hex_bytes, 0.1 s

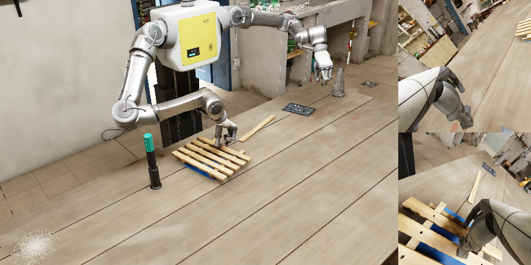R 46 830 1313, -15 97 -18, 72 23 66, 15, tips 16 28 122, 18 73 124, 7 47 80, -11 44 71. L 525 675 1563, 0 100 0, -16 0 99, 21, tips 15 -24 122, 17 -76 123, 7 -47 80, -11 -44 70. Base. Camera 876, -4 50 87, 100 7 0

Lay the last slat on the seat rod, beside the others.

7FD7FB77E7F380B842D677F77E08007F98208018008008008008008008677F982B80580D8C7EF57FE83380E7FC7C9813800800813800800819800800800
